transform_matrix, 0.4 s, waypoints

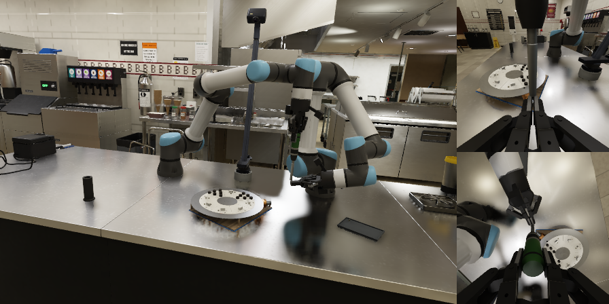R 346 260 336, 0 -2 -100, 90 -44 1, 30. L 348 283 138, -9 -96 -26, -100 10 0, 2. Camera 1476 230 532, -95 -21 -25, -23 97 5
right matrix: 0.440 0.898 -0.003 0.346 0.898 -0.440 -0.020 0.260 -0.020 0.006 -1.000 0.336; gripper: 0.030
left matrix: -0.030 -0.995 -0.093 0.348 -0.261 0.098 -0.960 0.283 0.965 -0.005 -0.263 0.138; gripper: 0.002

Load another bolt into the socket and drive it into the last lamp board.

right matrix: 0.204 0.979 0.000 0.345 0.979 -0.204 -0.020 0.261 -0.019 0.004 -1.000 0.336; gripper: 0.000
left matrix: -0.029 -0.995 -0.094 0.348 -0.260 0.098 -0.961 0.283 0.965 -0.004 -0.262 0.138; gripper: 0.000
